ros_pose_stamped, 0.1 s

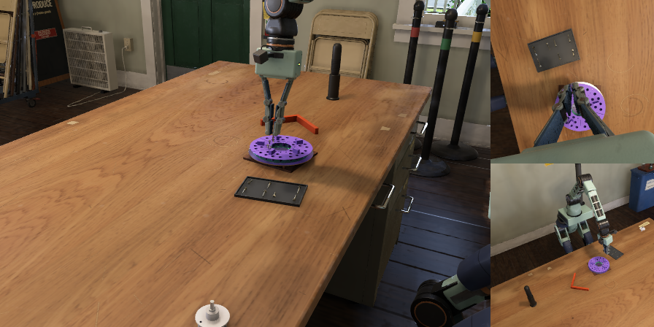R 577 -24 113, -1 16 -99, 99 13 1, 6. Base. Camera 156 946 509, 41 -81 -42, -89 -46 1
pose: {position: {x: 0.5765, y: -0.0243, z: 0.1128}, orientation: {x: -0.656, y: -0.750, z: -0.057, w: 0.059}}
gripper: {position: 0.0058}
base: {forward: 0.0000, left: 0.0000, turn_left: 0.000}

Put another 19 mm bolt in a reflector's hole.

pose: {position: {x: 0.5798, y: -0.0544, z: 0.1156}, orientation: {x: -0.652, y: -0.757, z: 0.022, w: -0.036}}
gripper: {position: 0.0051}
base: {forward: 0.0000, left: 0.0002, turn_left: 0.000}
